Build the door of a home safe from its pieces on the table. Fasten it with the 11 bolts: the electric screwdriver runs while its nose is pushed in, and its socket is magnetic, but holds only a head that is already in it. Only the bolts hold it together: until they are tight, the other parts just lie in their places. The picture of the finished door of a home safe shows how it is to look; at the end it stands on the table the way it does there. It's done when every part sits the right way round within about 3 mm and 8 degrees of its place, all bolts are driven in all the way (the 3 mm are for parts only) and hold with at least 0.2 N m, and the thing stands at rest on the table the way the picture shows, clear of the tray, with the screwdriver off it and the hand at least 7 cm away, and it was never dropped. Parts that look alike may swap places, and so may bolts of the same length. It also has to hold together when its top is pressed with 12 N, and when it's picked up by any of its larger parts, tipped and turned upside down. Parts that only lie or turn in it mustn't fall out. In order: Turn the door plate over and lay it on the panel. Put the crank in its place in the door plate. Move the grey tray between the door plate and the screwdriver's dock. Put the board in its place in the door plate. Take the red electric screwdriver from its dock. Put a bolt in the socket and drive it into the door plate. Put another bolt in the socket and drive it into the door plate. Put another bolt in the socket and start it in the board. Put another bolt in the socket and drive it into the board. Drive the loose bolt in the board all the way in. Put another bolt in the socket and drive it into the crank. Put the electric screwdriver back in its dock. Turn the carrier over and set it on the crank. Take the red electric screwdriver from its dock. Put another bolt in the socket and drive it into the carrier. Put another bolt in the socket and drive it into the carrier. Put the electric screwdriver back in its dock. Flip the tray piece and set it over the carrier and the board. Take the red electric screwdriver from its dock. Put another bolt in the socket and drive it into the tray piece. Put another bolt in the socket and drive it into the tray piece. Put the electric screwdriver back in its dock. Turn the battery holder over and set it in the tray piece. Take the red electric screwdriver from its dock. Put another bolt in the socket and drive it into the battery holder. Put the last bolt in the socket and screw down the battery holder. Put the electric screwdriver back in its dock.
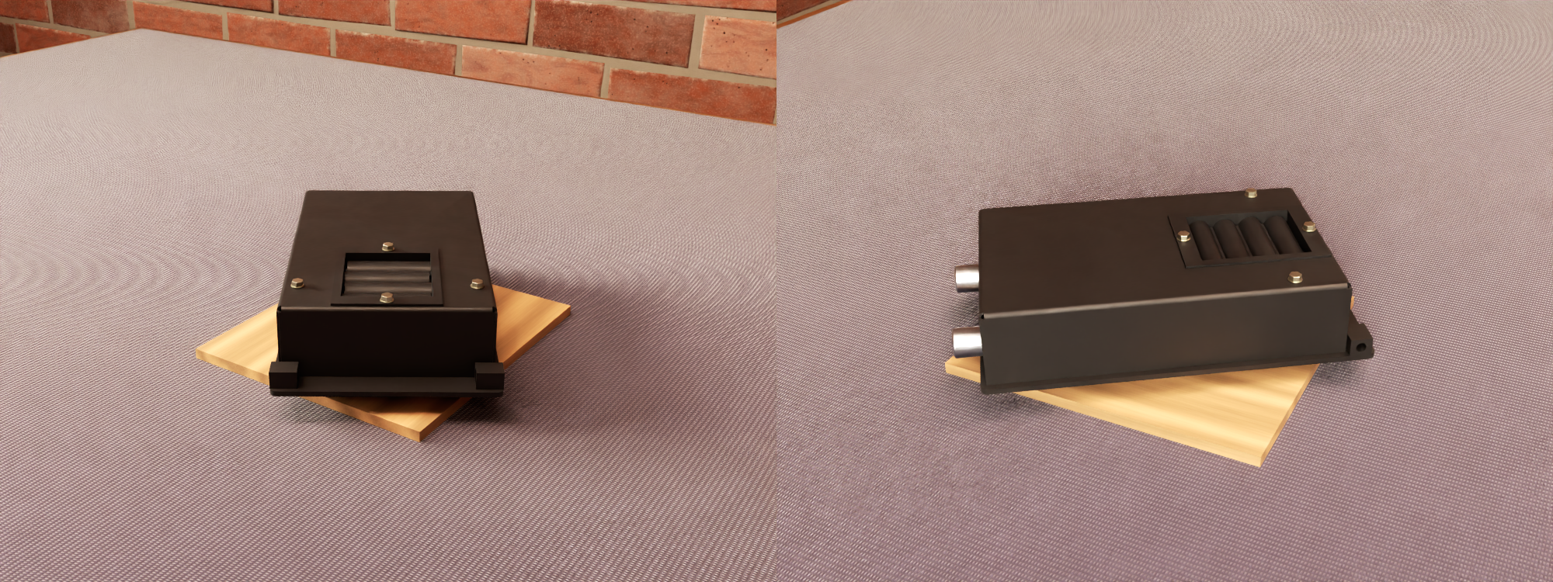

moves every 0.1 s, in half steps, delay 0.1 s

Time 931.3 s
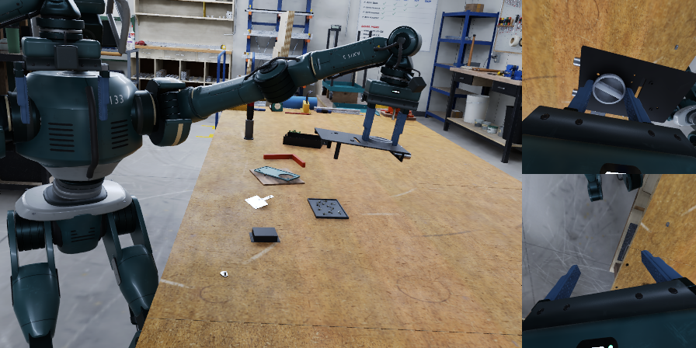C518 R422550443499600500586501552110e355527434 L570564505489599500401489496055e512537532

Le499504504
Le499504504
Le499504504
Le499504504
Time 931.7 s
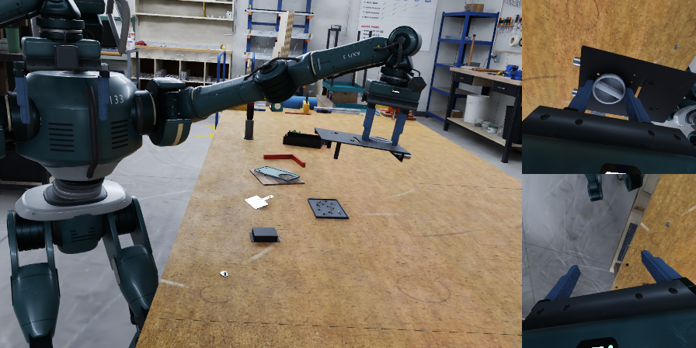C518 R422550443499600500586501552110e355527434 L570564505489599500401489497055e512537532

Le499504504
Le498504506
Le498504506
Le499504504
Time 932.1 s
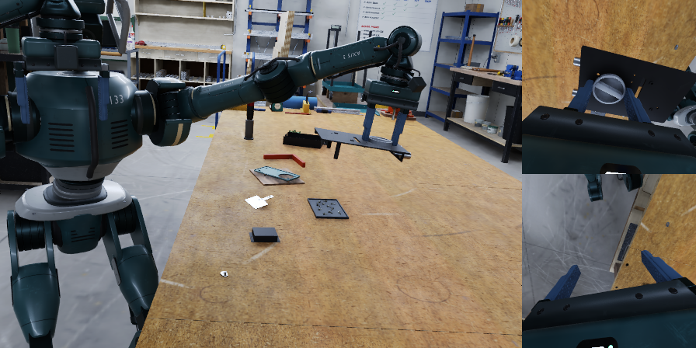C518 R422550443499600500586501552110e355527434 L570564505489599500401489497055e512537532

Le499504504
Le499504504
Le499504504
R498500499 L494496501e500498514
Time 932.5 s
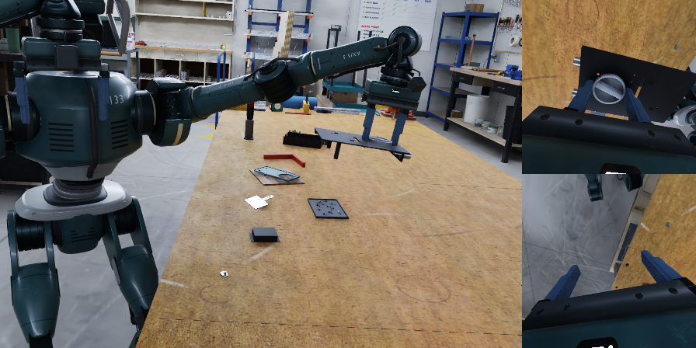C518 R422550443499600500586501552110e355527434 L570564505489599500401489497055e512537532

R493506496 L489500498e505480551
R490512493e483498503 L483504496e508472570
R485520490e472494506 L473510494
R476534482e459496504 L458518487
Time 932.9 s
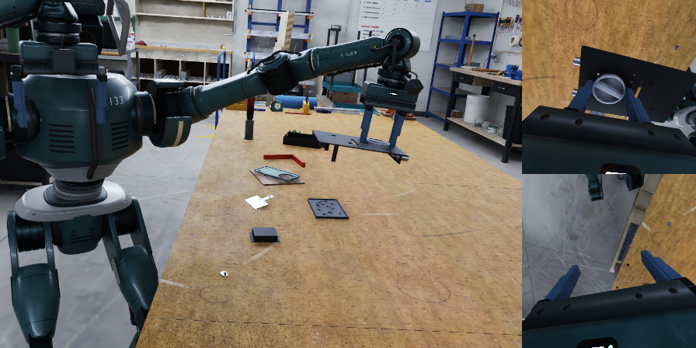C518 R420552441499600500586501552110e351527434 L567566504489599500401489496055e513533544

R468550472e448500502 L446526481e515502572
R458566462e440512493 L430530475
R452576456 L420536468
R448578456 L412544466
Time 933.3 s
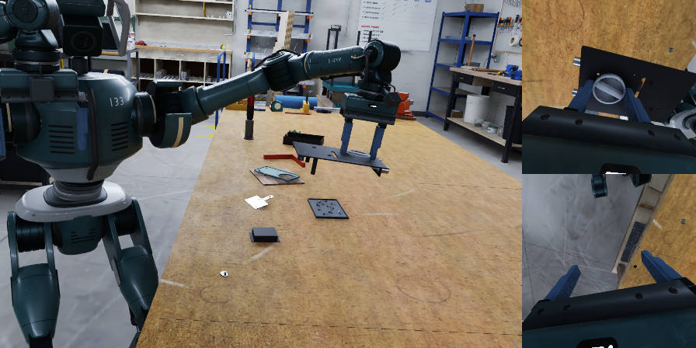C518 R413564435499600500585501552110e343528434 L556573499490599500401490496055e515533555

R448574458 L411550465e510524528
R448574456 L412550466
R448580451 L413548464
R447582450e447544501 L415546462
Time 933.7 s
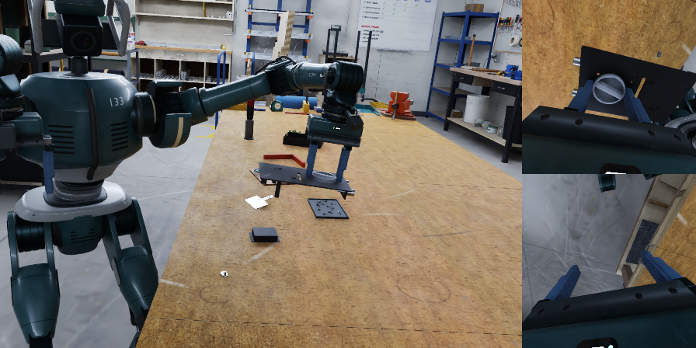C518 R402581425499600500586501552110e330539431 L537584491490599500401490496055e517537562

R449580454 L422544465
R455570463 L429540470
R465558470 L438534473e507518483
R475542476 L456524480
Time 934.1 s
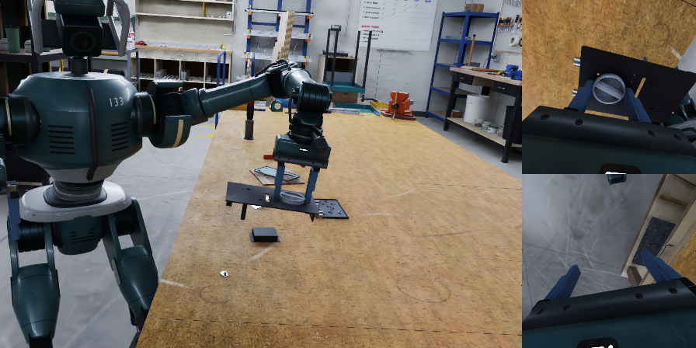C518 R391599415499600500585501552110e318549431 L519595483490599500401490496055e518540558

R486526486 L473514489
R492512494 L487504494
hold
R500500500 L500494500
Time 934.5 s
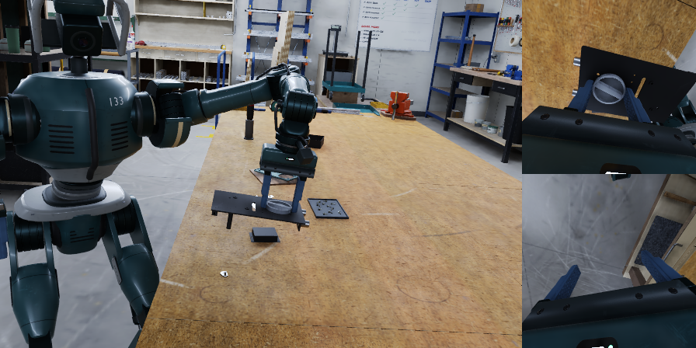C518 R389602413499600500585501552110e316551432 L515598482489599500401489497055e519541557

hold
hold
B496503506
B485510519
B473517536
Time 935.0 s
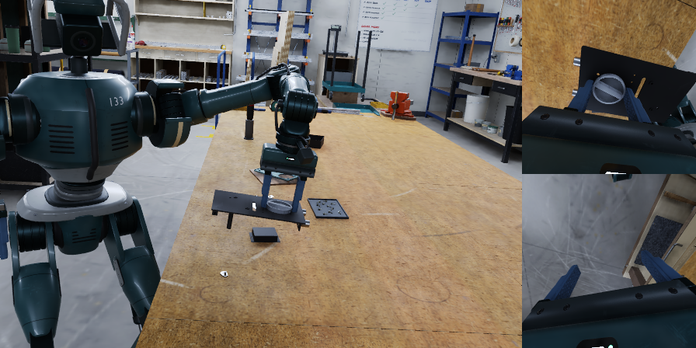C518 R391603414499600500585501553110e319551433 L516598484489599500401489495055e518541563

B464522547
B463523548
B469520539
B482512524
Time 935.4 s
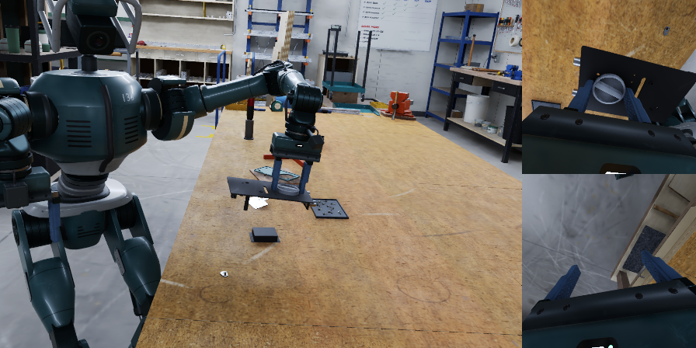C518 R408602434499600500577501564110e335551442 L523598520489599498402489482055e514541598

B493505511
B493506512
B485514524
B476523537
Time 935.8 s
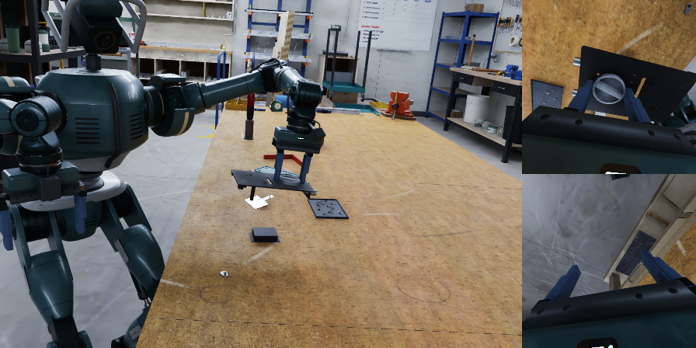C518 R412603439499600500574501567110e338551444 L524598530489599498403489478055e513541605

B472527543
B472526542
B477521535
B485514523
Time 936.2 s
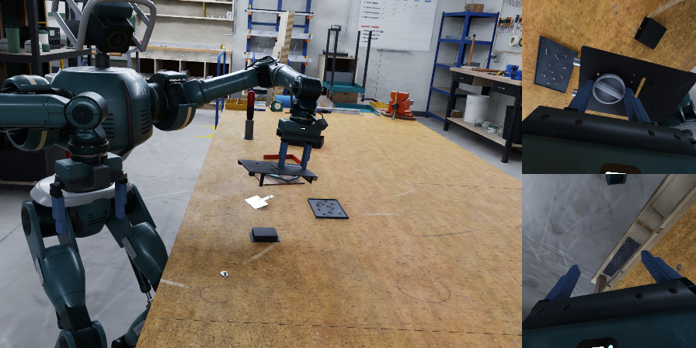C518 R429602461499600500565501576110e356551456 L527598566490599496407489465055e505541641

B493507510
B496506508
B492512516
B485520528
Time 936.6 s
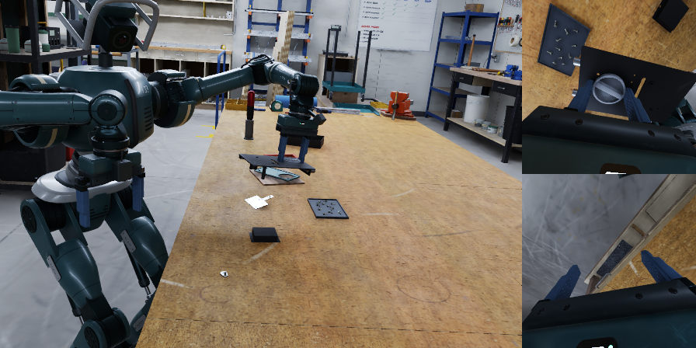C518 R434603467499600500562501579110e360551460 L527598577490599496408489461055e503541650

B480526535
B479528538
B480527536
B483523531
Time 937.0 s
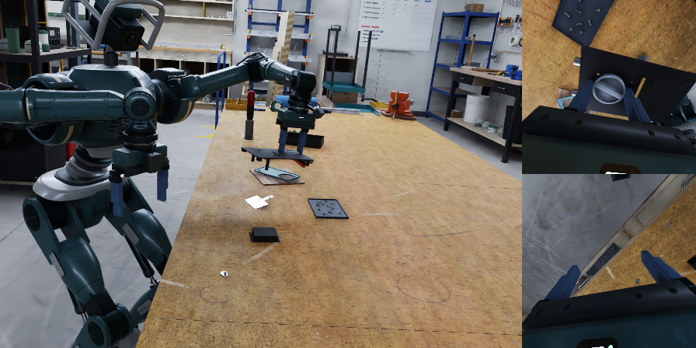C518 R444602484499600500554501584110e371551469 L528598602490599495412489453055e498541670

B489516521
L498494496 B495507510
B497504506
B495510512
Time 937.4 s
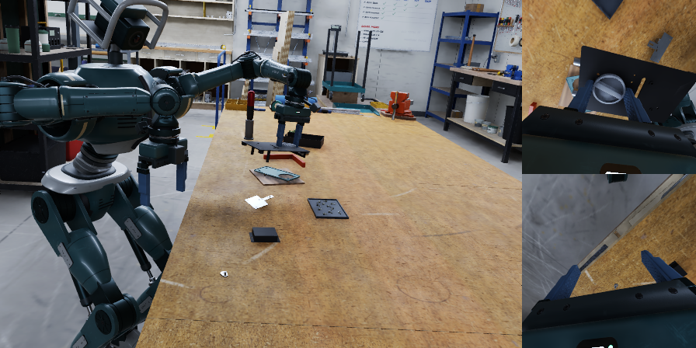C518 R452602498499600499548501588110e380551477 L527598621491599494416489447055e492541687

B491519523
B488526532
B486529536
B485529535
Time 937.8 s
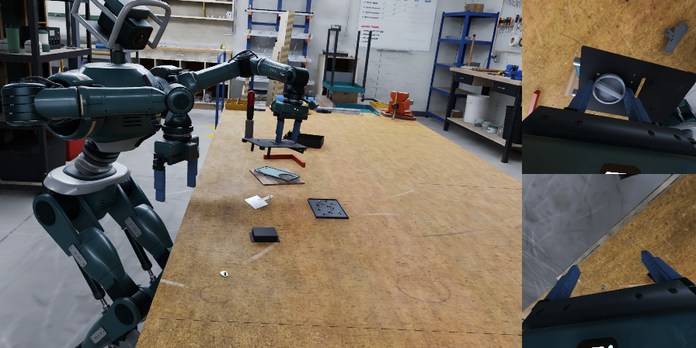C518 R460602512499600500541501591110e392551489 L526598640491599494420489441055e485541707

B487526532
B490520525
B494513516
B497506507
